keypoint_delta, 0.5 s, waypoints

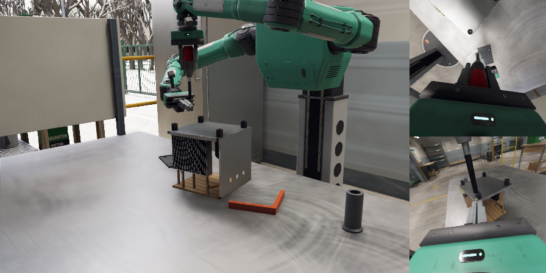R -61 212 1321, 44 19 -88, -90 0 -45, 2. L -57 65 1307, 0 100 0, -100 0 8, 34. Camera 438, -1 24 97, 100 3 0

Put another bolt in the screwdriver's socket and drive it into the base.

R500500500496500498504500502 L501508504510501499489501500
